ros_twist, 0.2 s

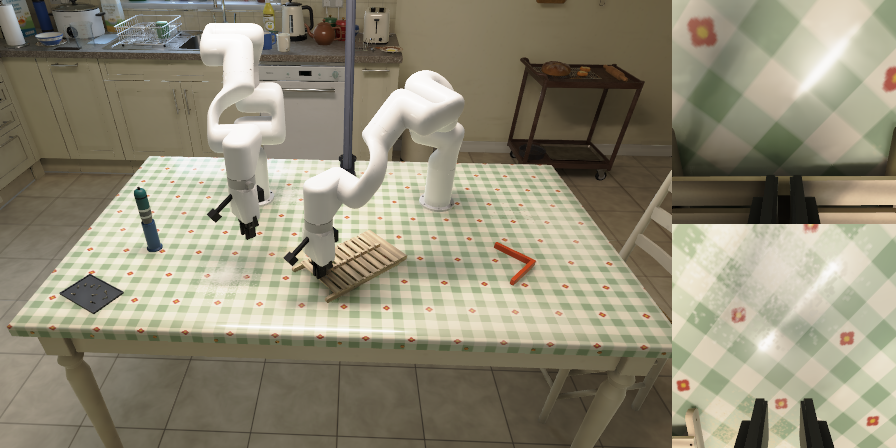R 430 -280 126, 0 0 -100, -76 -65 0, 20. L 507 -68 48, 0 0 -100, -76 -65 0, 7. Camera 1507 12 891, -82 -3 -57, -4 100 1

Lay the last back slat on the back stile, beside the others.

right_twist: {linear: {x: 0.000, y: 0.000, z: 0.000}, angular: {x: 0.00, y: 0.00, z: 0.00}}
right_gripper: {position: 0.020}
left_twist: {linear: {x: 0.000, y: 0.000, z: -0.005}, angular: {x: 0.00, y: 0.00, z: 0.00}}
left_gripper: {position: 0.020}
